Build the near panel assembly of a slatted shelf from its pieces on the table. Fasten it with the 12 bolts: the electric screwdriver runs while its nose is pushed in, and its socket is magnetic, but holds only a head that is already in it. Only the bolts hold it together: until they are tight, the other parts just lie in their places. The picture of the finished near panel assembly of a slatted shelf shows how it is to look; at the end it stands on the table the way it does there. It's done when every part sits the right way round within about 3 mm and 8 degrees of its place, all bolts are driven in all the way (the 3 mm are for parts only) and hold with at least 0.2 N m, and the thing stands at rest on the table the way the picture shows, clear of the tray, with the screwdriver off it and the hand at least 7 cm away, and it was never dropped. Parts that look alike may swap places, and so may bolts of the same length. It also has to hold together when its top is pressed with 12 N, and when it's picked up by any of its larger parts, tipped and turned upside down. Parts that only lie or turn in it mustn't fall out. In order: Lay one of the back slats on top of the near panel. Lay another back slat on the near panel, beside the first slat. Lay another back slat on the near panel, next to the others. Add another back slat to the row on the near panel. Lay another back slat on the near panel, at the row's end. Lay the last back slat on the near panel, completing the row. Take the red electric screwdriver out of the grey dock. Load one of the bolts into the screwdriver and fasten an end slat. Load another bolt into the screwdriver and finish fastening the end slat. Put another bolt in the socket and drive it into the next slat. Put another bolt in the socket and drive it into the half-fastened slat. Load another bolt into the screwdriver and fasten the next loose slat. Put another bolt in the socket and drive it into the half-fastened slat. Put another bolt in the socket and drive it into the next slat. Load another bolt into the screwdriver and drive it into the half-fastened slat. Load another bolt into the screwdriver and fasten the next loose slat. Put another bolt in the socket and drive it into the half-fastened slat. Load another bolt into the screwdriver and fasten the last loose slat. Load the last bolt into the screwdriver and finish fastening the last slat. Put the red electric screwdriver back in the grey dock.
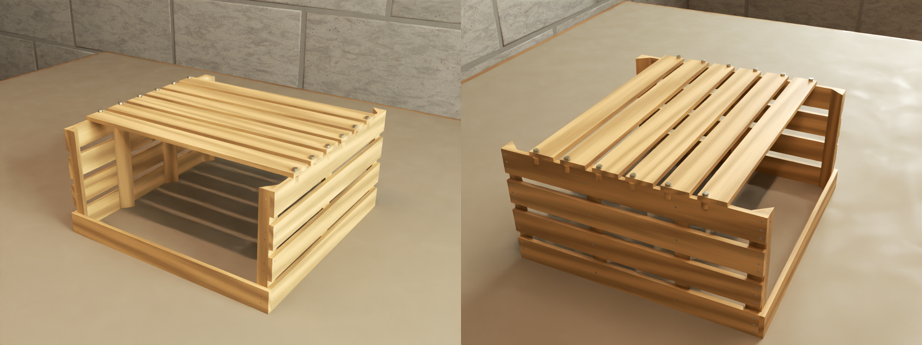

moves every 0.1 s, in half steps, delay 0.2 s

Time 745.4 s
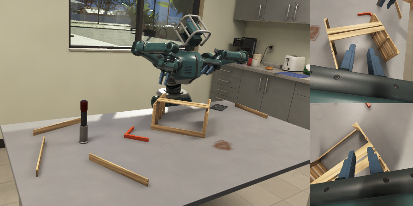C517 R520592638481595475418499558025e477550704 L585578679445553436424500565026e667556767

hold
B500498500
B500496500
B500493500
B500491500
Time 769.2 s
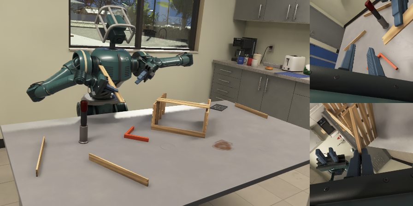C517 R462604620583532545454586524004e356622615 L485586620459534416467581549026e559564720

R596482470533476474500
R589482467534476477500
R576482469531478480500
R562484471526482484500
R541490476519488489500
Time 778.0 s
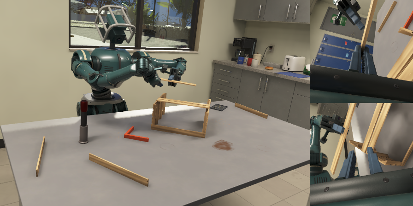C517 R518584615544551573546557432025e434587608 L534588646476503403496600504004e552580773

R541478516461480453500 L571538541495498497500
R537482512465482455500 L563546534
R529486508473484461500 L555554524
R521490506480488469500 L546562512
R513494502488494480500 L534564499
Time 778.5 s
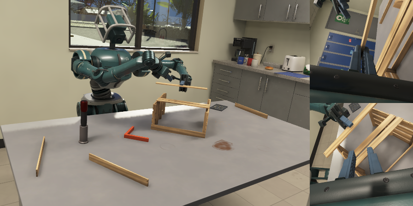C517 R528579619554554564572509432025e438583611 L552599656477500403498600500004e547582780

R504496500496498491500 L522560491
R500498500499500497500 L512548486
L504536484
L500524487
L498516490
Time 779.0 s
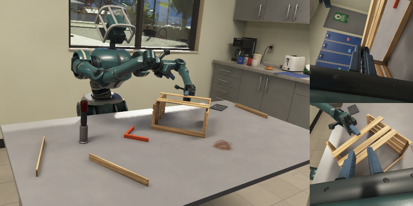C517 R530578619557553563575498433025e438584611 L557613654477500403498600500004e552582773

hold
L501502498
hold
hold
hold
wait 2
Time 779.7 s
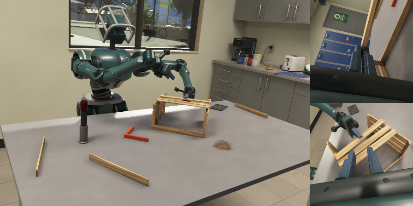C517 R530578619557553563575499433025e438584611 L557615652477500403498600500004e553582771

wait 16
L498502499500502500500
L496504500500506500500
L496506500500508500500
L496506500500508500500
L496504500500506500500
L497504501
L500504500500502500500
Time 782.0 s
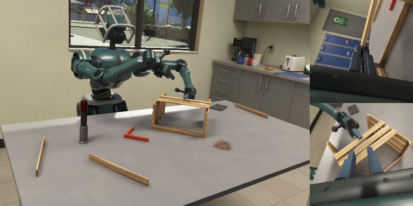C517 R530578619557553563575499433025e438584611 L556616652472500404498600501004e554582769

hold
L500502500
hold
hold
hold
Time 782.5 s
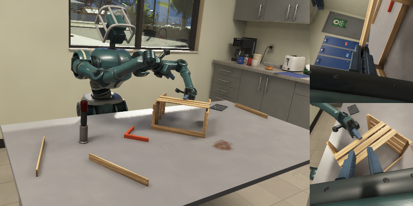C517 R530578619557553563575499433025e438584611 L556617652470500405498600501004e554582769

hold
hold
hold
hold
hold
L498500499
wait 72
R499500497
R497502492499504502500
R489504477496510503500 L500500500500500500518
R479508458495518504500
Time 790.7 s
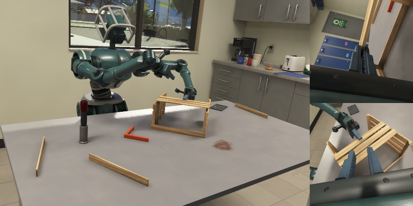C517 R530578619557553563574499433025e437584611 L556617652470500405498600500004e554582769

R470512440495526504500
R463512427495532506500
R452510422494536508500e446520470
R444508420495536509500 L501498503
R440508420495536509500 L503500511
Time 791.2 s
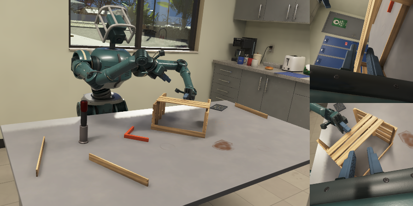C517 R523580604567558546558498418025e426588603 L556617652470500405498600500022e554582769

R437506421495536509500 L506500523
R434504422497534510500 L509498536
R429504419497532510500 L510496543
R426502424497532510500 L508484538494500504503
R424500432498532508500 L502466523487502507500
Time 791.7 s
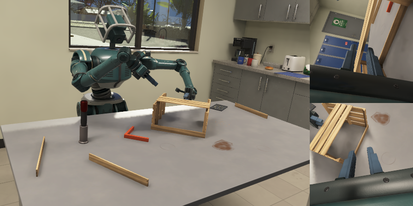C517 R506582583573566521528499404025e409590597 L557617658470500404498600501022e551582774

R424500437500530509500 L498444504481502511500
R421502435500530509500 L492422485475502514500
R421502435500530509500 L488408471470504519500
R421504439500530509500e454500497 L486406466469504520500
R421506439500530509500 L488406467470502523500
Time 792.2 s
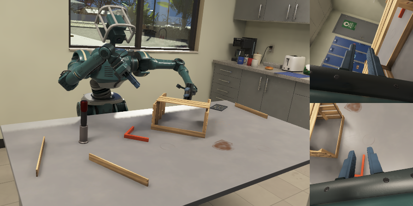C517 R485582565570571499499499400025e393589594 L557603660470482406489598485025e551582775

R418510440501528507500 L489400472468500524500
R420512441503528508500 L495396475466500527500e517488466
R426516447503528508500 L498396477466500532500
R428518448503528508500 L503396477467498535500
R425520448503528508500 L505400478468498540500e517490457
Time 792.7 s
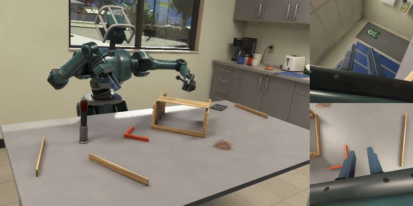C517 R463584549562576482473499404025e381588595 L554576652476449417467584457025e555580767

R421520448503528508500e468504506 L506402476470498545500
R421526453503528508500 L509410473473496549500e518486442
R419532456504530509500e464508509 L514424469478496556500
R417532460505530507500 L515434467483496559500e514480433
R418542463505528507500e463512510 L513460462492496561500
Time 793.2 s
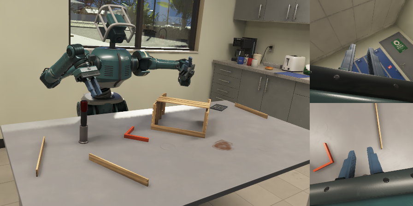C517 R443590535550581469449499414025e371588596 L555550645504424435441550437025e560578753

R425542466504528506500 L506478458500498563500e507474434
R427554472505528507500 L496504451509502561500
R426550474504528505500 L483510449517504556500
R426558478506530505500 L471530447523506552500
R428564479506530505500 L459542443531510549500
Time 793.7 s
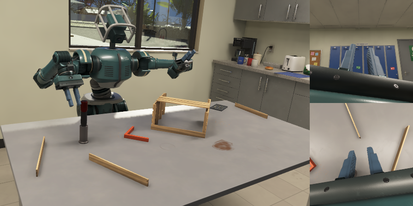C517 R422602526535585462428499431025e361591600 L556543634545437436424511436025e562573736

R428570479506528505500 L444552442535514545500e491470444
R427574481507528504500 L428552448538516540500
R433576486507528504500 L418554458541520534500
R439576492507526504500 L411558473541522530500
R448570496505522503500 L405558483542524524500
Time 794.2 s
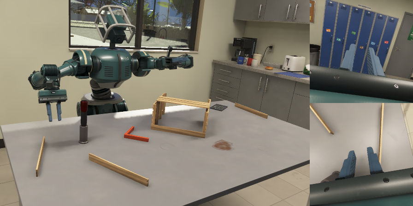C517 R402620521521589460412500453025e353595604 L541554620554481418416496445025e559566721

R459564497505518503500 L403554489542526519500
R470550498504514502500 L403548498539528515500e485472477
R482530500502508501500 L407544506537528512500
R490512502 L409540516536530509500
R497502501500502500500 L406538526537532507500
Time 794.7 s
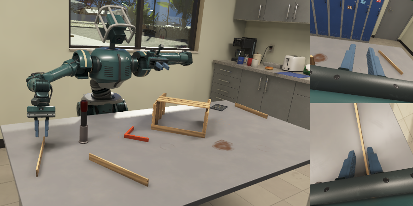C517 R391637520512591461405499469025e350599607 L516568617534522408406497465025e556559713

L412536532533530506500
R500500500 L425526529528528503500
L446518522520520501500
L471510512513512502500
L488506505
